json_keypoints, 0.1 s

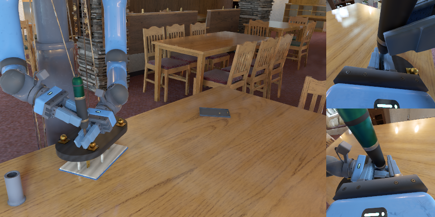R 518 -128 212, 69 61 -39, 62 -78 -12, 38. L 532 -134 137, 48 -79 -38, -87 -50 -6, 14. Base. Camera 1291 -403 573, -74 55 -38, 58 81 3
{"right": {"points": [435.6, -201.0, 258.9, 500.6, -105.3, 216.0, 536.3, -150.1, 208.8]}, "left": {"points": [474.5, -39.7, 183.2, 517.3, -142.8, 136.2, 546.7, -126.0, 138.2]}, "base": [0.0, 0.0, 0.000]}

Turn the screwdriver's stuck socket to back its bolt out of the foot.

{"right": {"points": [435.6, -200.6, 258.5, 502.0, -106.0, 215.4, 536.8, -150.7, 208.8]}, "left": {"points": [473.4, -38.2, 182.5, 512.3, -143.3, 134.4, 550.3, -121.5, 137.7]}}
